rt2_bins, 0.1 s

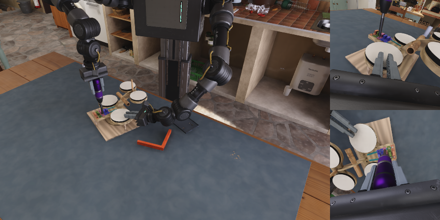R 512 -230 223, 0 0 -100, 77 -63 0, 34. L 498 -98 90, -8 -97 -22, -100 8 0, 10. Camera 1305 314 823, -76 -20 -62, -26 96 0

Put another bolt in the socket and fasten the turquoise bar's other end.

0 128 128 128 128 128 128 197 128 128 128 128 128 128 232
